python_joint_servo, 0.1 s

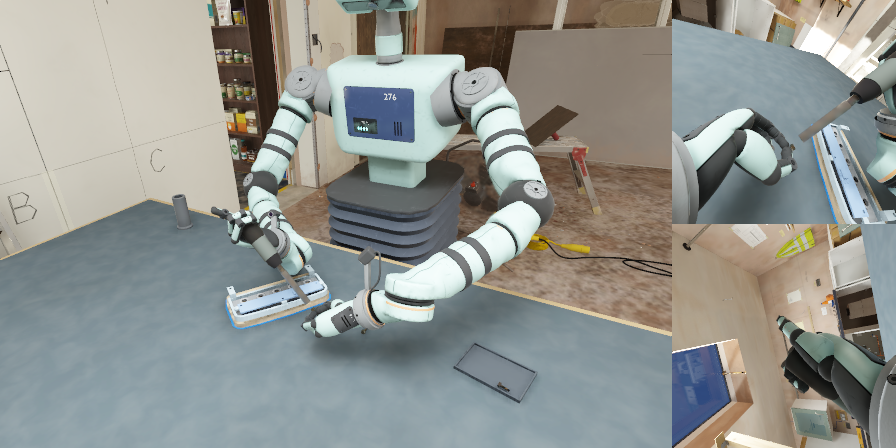R joints 48 16 -56 73 55 83 66, 568 -29 269, 20 34 92, 92 -38 -7, 0, tips 61 77 65, 17 31 73, 4 23 62. L joints 55 42 -52 66 137 -59 28, 556 95 78, -47 -77 -43, -88 35 32, 0, tips 15 -34 91, 16 -45 92, 5 -37 55. Torso joints 229. Base. Camera 1032 457 549, -75 -49 -44, -52 85 -4
right.servo_j([0.834, 0.278, -0.982, 1.277, 0.968, 1.442, 1.147])
right.gripper.move(0.000)
right.move_thumb(0.061, 0.077, 0.065)
right.move_index(0.017, 0.031, 0.073)
right.move_middle(0.004, 0.023, 0.062)
left.servo_j([0.957, 0.736, -0.908, 1.144, 2.399, -1.026, 0.482])
left.gripper.move(0.000)
left.move_thumb(0.015, -0.034, 0.091)
left.move_index(0.016, -0.045, 0.092)
left.move_middle(0.005, -0.037, 0.055)
torso.move(0.229)
base.move(0.000, 0.000, 0.000)

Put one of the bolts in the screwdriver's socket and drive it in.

right.servo_j([0.834, 0.278, -0.981, 1.280, 0.970, 1.441, 1.146])
right.move_thumb(0.054, 0.081, 0.067)
right.move_index(0.018, 0.030, 0.062)
right.move_middle(0.004, 0.025, 0.052)
left.servo_j([0.956, 0.737, -0.908, 1.145, 2.399, -1.026, 0.482])
left.move_thumb(0.015, -0.036, 0.089)
left.move_index(0.017, -0.042, 0.090)
left.move_middle(0.005, -0.038, 0.054)
